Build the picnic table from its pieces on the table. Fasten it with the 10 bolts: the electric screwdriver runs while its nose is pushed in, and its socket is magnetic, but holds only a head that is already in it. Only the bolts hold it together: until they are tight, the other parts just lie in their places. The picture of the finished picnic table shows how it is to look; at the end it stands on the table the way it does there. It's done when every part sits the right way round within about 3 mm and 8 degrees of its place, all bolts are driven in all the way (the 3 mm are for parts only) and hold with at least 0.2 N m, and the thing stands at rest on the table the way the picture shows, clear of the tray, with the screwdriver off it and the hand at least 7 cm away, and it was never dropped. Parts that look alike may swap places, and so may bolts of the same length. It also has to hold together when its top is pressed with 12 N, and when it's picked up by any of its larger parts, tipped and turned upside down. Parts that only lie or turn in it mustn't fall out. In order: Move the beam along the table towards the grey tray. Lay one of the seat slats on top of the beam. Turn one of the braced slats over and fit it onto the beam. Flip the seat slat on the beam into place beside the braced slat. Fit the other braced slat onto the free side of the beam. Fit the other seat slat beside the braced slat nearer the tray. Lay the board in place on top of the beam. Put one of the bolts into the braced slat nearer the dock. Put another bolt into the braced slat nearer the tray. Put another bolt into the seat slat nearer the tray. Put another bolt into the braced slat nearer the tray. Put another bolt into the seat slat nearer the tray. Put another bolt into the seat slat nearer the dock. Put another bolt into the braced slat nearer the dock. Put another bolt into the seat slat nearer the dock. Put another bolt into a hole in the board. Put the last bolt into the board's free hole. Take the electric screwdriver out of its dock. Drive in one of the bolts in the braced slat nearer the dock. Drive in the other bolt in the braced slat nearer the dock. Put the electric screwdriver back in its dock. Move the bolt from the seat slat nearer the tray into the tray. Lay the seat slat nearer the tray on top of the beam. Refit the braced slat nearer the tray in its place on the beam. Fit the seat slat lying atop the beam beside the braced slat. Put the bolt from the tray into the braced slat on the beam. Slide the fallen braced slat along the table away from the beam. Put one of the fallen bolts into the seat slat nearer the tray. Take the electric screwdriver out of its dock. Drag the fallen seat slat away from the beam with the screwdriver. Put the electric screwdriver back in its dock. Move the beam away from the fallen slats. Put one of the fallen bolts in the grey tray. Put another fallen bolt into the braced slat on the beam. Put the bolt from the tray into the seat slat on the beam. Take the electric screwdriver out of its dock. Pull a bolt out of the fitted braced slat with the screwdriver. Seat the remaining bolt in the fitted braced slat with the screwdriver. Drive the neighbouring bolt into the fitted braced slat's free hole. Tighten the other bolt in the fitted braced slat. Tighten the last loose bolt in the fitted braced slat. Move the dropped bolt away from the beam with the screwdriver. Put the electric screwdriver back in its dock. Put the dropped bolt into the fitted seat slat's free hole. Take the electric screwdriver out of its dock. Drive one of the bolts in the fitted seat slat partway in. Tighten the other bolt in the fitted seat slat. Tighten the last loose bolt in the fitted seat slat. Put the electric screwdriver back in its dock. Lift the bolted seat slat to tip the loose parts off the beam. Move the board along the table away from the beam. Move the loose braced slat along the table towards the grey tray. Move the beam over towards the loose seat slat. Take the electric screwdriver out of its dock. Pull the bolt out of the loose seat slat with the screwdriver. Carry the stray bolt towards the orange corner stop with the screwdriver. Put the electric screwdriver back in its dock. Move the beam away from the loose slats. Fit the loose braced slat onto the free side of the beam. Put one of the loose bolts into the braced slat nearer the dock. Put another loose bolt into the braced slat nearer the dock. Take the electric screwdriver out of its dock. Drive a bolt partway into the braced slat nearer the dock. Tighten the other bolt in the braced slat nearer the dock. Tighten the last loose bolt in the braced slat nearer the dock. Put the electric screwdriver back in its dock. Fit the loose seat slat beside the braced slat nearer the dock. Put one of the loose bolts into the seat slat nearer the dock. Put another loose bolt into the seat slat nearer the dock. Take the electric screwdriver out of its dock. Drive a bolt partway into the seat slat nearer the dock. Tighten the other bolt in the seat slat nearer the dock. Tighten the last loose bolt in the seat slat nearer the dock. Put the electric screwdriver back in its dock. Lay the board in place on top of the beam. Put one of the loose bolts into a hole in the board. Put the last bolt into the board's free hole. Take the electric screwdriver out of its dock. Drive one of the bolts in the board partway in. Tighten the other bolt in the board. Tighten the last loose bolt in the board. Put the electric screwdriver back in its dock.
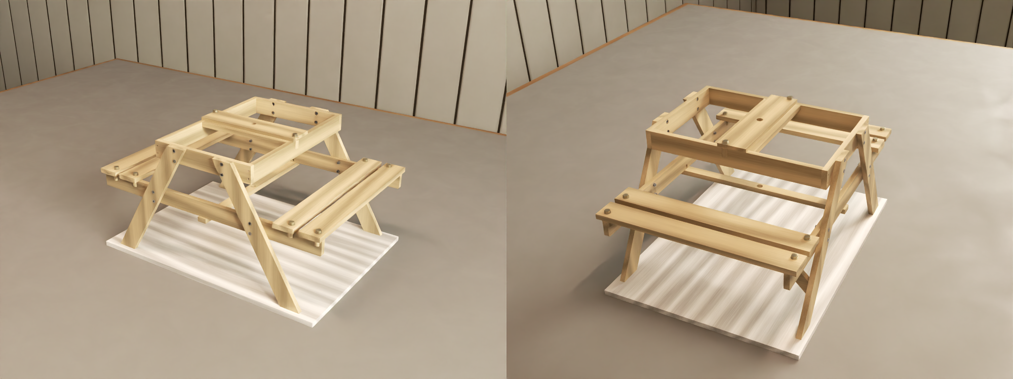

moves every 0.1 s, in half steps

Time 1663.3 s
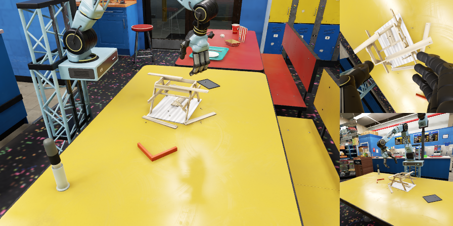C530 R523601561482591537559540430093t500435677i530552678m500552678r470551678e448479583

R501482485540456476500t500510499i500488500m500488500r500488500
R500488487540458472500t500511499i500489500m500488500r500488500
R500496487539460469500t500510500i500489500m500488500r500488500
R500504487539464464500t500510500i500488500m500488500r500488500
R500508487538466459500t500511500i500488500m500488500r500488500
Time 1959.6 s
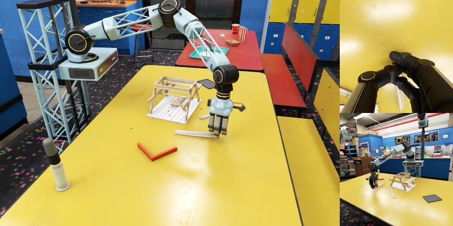C530 R555668511496600496461495408000t500504669i530494672m500515679r470493672e500549601

hold
hold
hold
hold
hold
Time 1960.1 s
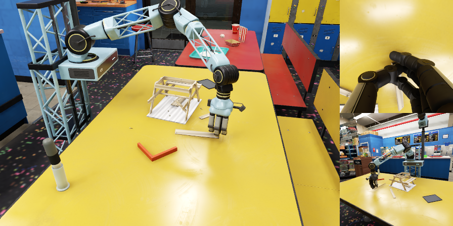C530 R555668511496600496461495408000t500504669i530494672m500515679r470493672e500549601

hold
hold
hold
hold
hold
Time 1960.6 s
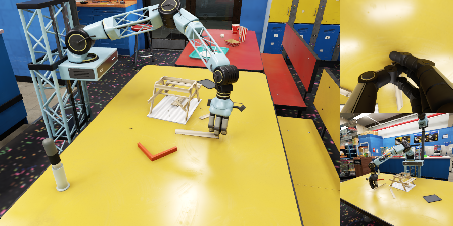C530 R555668511496600496461495408000t500504669i530494672m500515679r470493672e500549601

hold
hold
hold
hold
hold
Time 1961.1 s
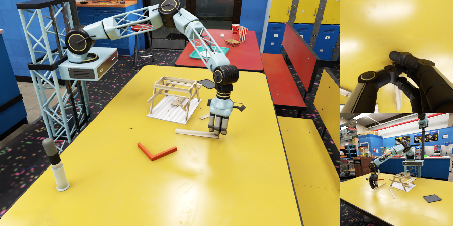C530 R555668511496600496461495408000t500504669i530494672m500515679r470493672e500549601

hold
hold
hold
hold
hold
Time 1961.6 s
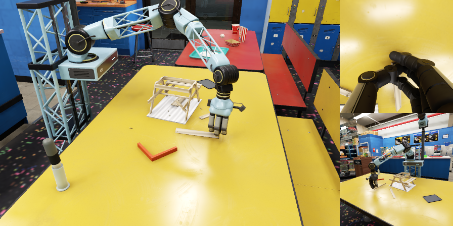C530 R555668511496600496461495408000t500504669i530494672m500515679r470493672e500549601

hold
hold
hold
hold
hold
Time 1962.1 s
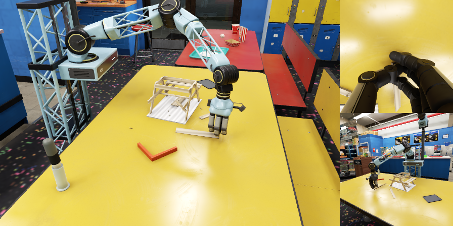C530 R555668511496600496461495408000t500504669i530494672m500515679r470493672e500549601

hold
hold
hold
hold
hold
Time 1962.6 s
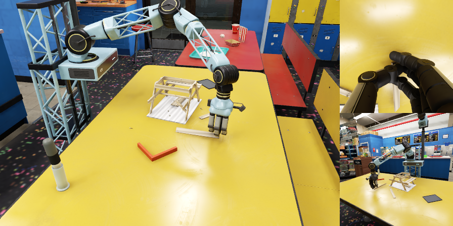C530 R555668511496600496461495408000t500504669i530494672m500515679r470493672e500549601

hold
hold
hold
hold
hold
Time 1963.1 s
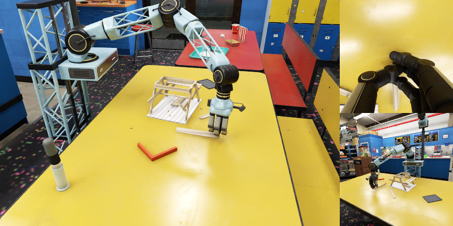C530 R555668511496600496461495408000t500504669i530494672m500515679r470493672e500549601

hold
hold
hold
hold
hold
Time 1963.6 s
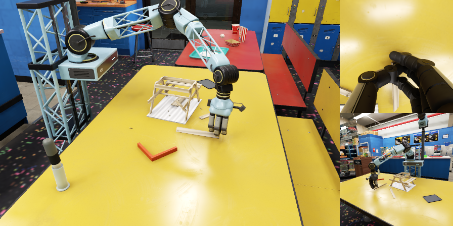C530 R555668511496600496461495408000t500504669i530494672m500515679r470493672e500549601

hold
hold
hold
hold
hold
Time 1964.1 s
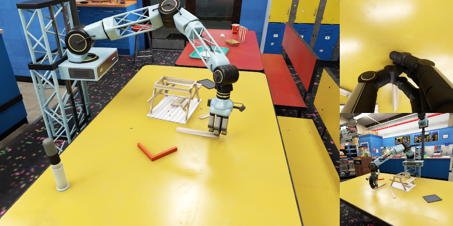C530 R555668511496600496461495408000t500504669i530494672m500515679r470493672e500549601

hold
hold
hold
hold
hold
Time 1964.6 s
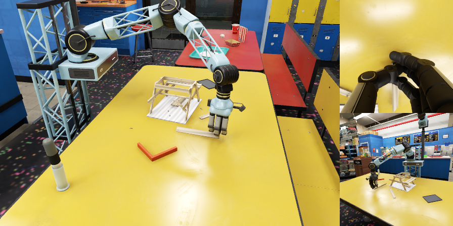C530 R555668511496600496461495408000t500504669i530494672m500515679r470493672e500549601

hold
hold
hold
hold
hold
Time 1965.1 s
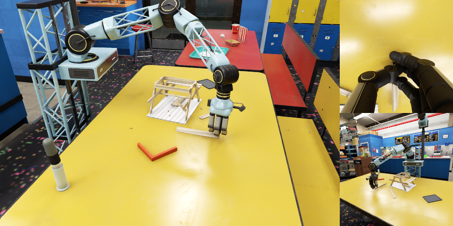C530 R555668511496600496461495408000t500504669i530494672m500515679r470493672e500549601

hold
hold
hold
hold
hold
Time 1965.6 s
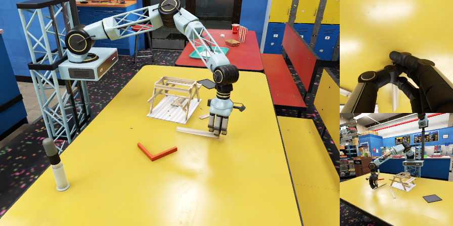C530 R555668511496600496461495408000t500504669i530494672m500515679r470493672e500549601

hold
R500502500
R500504500
R500504500
R500504500
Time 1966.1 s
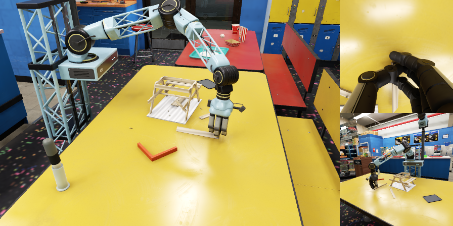C530 R555669511496600496461495408000t500504669i530494672m500515679r470493672e501550601

hold
hold
hold
hold
hold
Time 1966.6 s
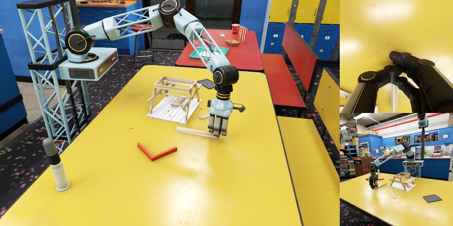C530 R555669511496600496461495408000t500504669i530494672m500515679r470493672e501550601

Rt500508495i500501500m500483493r500502501
Rt500496501i500510503m500490496r500510504
Rt500482505i500520505m500499498r500520505
Rt500478506i500520505m500504499r500520505
Rt500479506i500516503r500517503
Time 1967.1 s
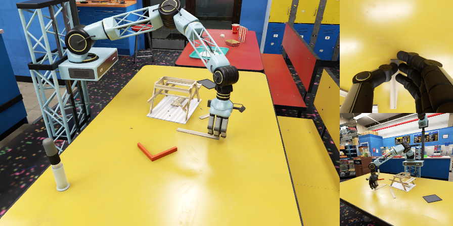C530 R555669511496600496461495408004t500488674i530512677m500516678r470512677e501550601

hold
hold
Ri500502500
Rt500499500
hold
hold
